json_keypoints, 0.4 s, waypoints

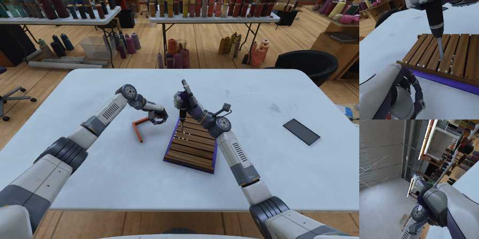R 561 35 265, -16 94 31, 98 13 13, 0, tips 67 96 78, 21 36 77, 5 36 75, -11 34 71, -29 45 71. L 606 96 55, -31 -18 -94, -49 87 0, 0, tips 18 -41 106, 20 -52 107, 7 -45 62, -10 -43 56, -22 -42 51. Base. Head 0 49. Camera 128 0 649, 65 0 -76, 0 -100 0
{"right": {"points": [580.0, -77.3, 227.1, 550.9, 33.8, 263.3, 570.6, 36.3, 265.8], "thumb": [67.0, 95.6, 77.6], "index": [21.1, 36.2, 77.0], "middle": [4.9, 35.9, 75.1], "ring": [-11.3, 34.0, 71.2], "little": [-29.0, 44.7, 70.7]}, "left": {"points": [642.6, 117.1, 167.5, 601.1, 104.8, 55.2, 610.8, 87.3, 55.3], "thumb": [18.0, -41.4, 105.6], "index": [19.6, -52.5, 107.4], "middle": [6.8, -45.1, 62.5], "ring": [-9.8, -43.4, 55.7], "little": [-21.7, -41.6, 50.7]}, "base": [0.0, 0.0, 0.000], "head": [0.001, 0.862]}

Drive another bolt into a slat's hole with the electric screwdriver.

{"right": {"points": [575.3, -81.3, 234.3, 543.3, 30.9, 264.1, 562.8, 33.6, 267.9], "thumb": [64.2, 95.7, 79.7], "index": [21.1, 36.5, 72.5], "middle": [5.1, 38.2, 68.3], "ring": [-11.6, 36.4, 64.6], "little": [-29.0, 44.5, 69.4]}, "left": {"points": [642.5, 117.1, 167.4, 600.9, 104.9, 55.1, 610.6, 87.4, 55.2], "thumb": [18.8, -46.3, 103.1], "index": [20.1, -47.8, 105.0], "middle": [6.8, -45.1, 62.4], "ring": [-9.9, -43.0, 55.7], "little": [-21.3, -41.3, 51.1]}, "base": [0.0, 0.2, 0.000], "head": [0.004, 0.862]}
